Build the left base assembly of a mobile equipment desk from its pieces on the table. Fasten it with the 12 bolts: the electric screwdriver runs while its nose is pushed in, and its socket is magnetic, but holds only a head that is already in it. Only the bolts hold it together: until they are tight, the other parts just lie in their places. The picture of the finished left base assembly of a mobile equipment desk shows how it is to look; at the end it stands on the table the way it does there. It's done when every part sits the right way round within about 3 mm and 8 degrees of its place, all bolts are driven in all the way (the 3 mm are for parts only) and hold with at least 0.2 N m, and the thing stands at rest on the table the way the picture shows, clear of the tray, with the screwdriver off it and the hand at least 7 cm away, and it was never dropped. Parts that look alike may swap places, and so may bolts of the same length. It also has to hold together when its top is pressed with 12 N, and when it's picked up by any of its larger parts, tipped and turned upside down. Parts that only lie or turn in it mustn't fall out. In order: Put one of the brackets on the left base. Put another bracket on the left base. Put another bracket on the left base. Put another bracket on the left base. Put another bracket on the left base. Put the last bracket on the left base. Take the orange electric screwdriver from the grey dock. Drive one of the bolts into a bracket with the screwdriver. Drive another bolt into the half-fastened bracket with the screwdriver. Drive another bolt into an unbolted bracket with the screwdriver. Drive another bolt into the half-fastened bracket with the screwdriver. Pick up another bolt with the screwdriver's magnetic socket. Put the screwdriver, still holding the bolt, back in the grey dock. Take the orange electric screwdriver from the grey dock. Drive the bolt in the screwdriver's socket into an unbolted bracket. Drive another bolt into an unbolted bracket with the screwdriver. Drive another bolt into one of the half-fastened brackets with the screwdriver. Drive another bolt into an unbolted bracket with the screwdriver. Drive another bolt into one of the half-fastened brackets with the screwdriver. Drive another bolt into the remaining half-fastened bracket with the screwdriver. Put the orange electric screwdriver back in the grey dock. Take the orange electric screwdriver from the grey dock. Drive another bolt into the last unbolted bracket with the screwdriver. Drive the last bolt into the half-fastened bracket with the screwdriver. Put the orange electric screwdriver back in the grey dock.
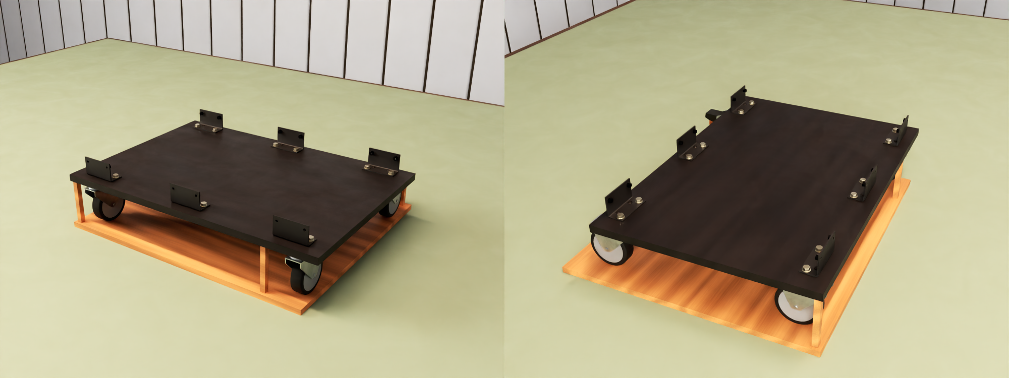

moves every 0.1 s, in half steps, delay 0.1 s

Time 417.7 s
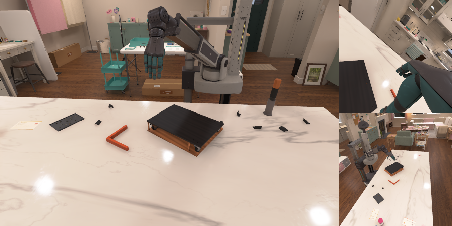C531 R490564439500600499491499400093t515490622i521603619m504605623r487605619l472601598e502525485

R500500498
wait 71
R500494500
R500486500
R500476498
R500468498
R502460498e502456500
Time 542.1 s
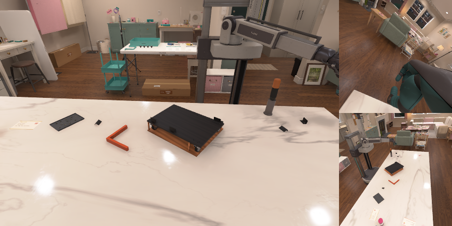C531 R742614479501600499597499475003t518532604i518563604m506536586r492531578l482532570e698560502

R489494496500512500500
R489496496500518500500
R491496496500522500500
R491496496500524500500
R487496495500530500500
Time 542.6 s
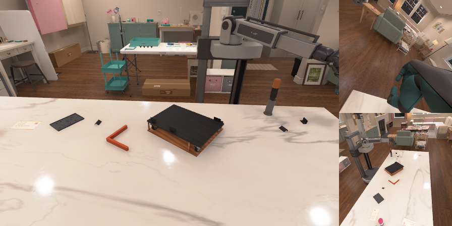C531 R740613478500600499593499463003t518532604i518563604m506536586r492531578l482532570e697559505

R483498496500536500500
R478498495500538500500
R478498493500538500500
R477498491498538500500
R476498493498538500500
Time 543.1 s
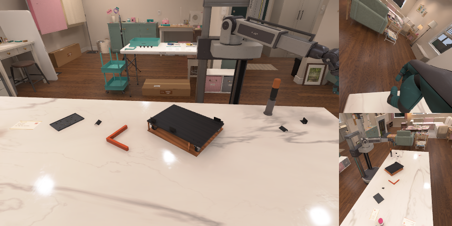C531 R735613477501600500576499435003t518532604i518563604m506536586r492531578l482532570e695558511

R474500494500538500500
R474502494500538500500
R473502492500538500500
R473504492500538502500
R472506492500538502500
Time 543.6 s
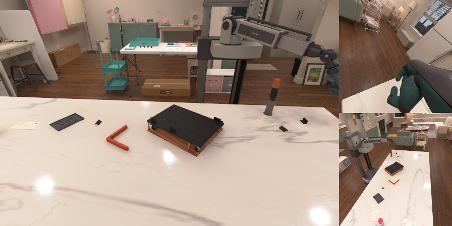C531 R728613475501600499545499411003t518532604i518563604m506536586r492531578l482532570e695559517

R470506493500538500500
R470506493498538500500
R470506493500538502500
R472508492500538502500
R469508491500538502500
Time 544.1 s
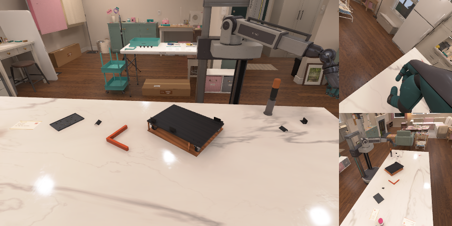C531 R721615473501600499515499401003t518532604i518563604m506536586r492531578l482532570e696560519

R469508491500538502500
R469510491500538500500
R469512491500538500500
R469514489500538502500
R469512491500538502500
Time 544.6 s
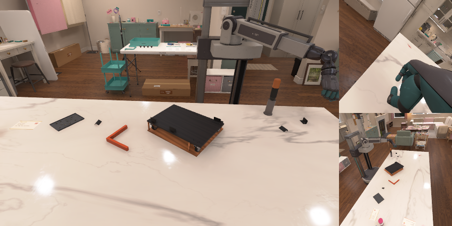C531 R713617471501600499479499402003t518532604i518563604m506536586r492531578l482532570e698562518

R470510493500538500500
R470510495500538500500
R472510492500538502500
R473510492500538502500
R473510490502538500500
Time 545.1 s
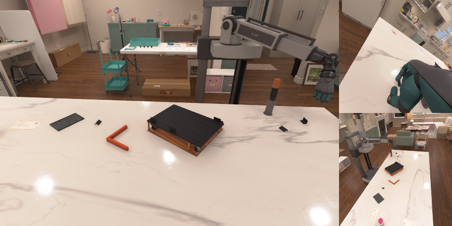C531 R705620469501600499446499416003t518532604i518563604m506536586r492531578l482532570e700565514

R473510490502538500500
R473512492500538500500
R473514492500538502500
R473514492500538502500
R476514493500538500500
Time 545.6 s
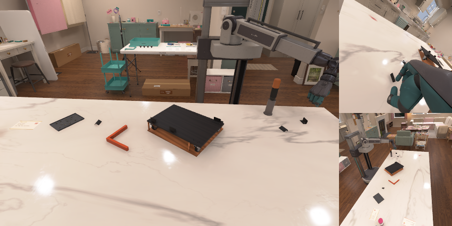C531 R698623467501600499419500441003t518532604i518563604m506536586r492531578l482532570e702568506

R476512493502538500500
R478510493502538500500
R478510493500538500500
R478512493500538500500
R480514494502536500500
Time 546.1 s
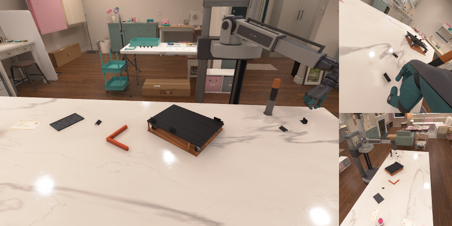C531 R692627466501600498404500474003t518532604i518563604m506536586r492531578l482532570e702571496

R482514494502538502500
R485512495500536502500
R487510497500528500500
R489508498500522500500
R493506495500522500500
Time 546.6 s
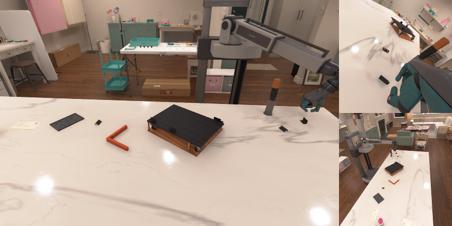C531 R688630465500600499400500506003t518532604i518563604m506536586r492531578l482532570e702574487

R490508494502520500500
R488512494502518500500
R489514496500514500500
R491508496500508500500
R493504497
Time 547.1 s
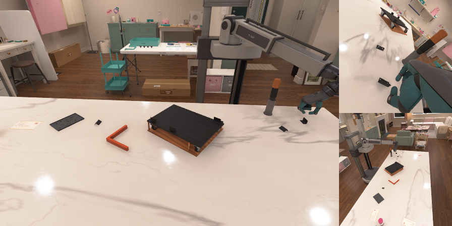C531 R686633464500600499403500524003t518532604i518563604m506536586r492531578l482532570e700577481

hold
hold
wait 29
R497502497
R498510492
R497518488
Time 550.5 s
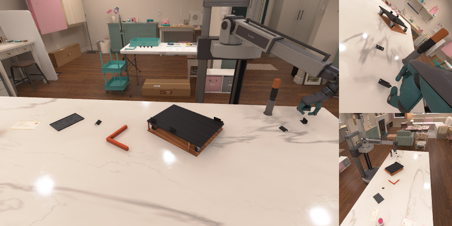C531 R685634463500600499403500525003t518532604i518563604m506536586r492531578l482532570e699577481

R494526485
R493528487
R496524493
R499520496
R500514498
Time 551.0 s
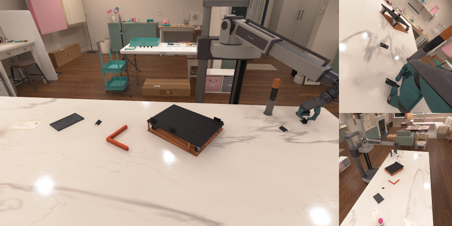C531 R684640461500600499403500525003t518532604i518563604m506536586r492531578l482532570e699583478

R498506498
hold
R498500500t500501500i500499500
Rt500505500i500496500
hold
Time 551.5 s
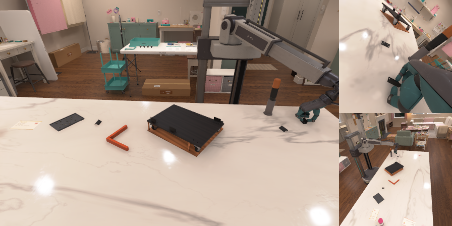C531 R684643460500600499403500525002t518533604i518563604m506536586r492531578l482532570e699585478

Ri501495499
Rt500502500i501495499
Ri501495499
Rt500502500i501495499
Rt500503500
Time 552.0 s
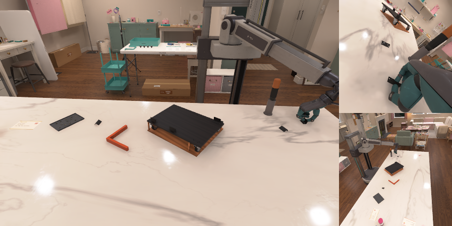C531 R684643460500600499403500525000t517538604i520555603m506536586r492531578l482532570e699585478

Rt500503500i500498499
Rt500503499
Rt500500498i500497498r500500499
Rt501502497i501495497m500498496r500499496l501500497
Ri501496497l502499496
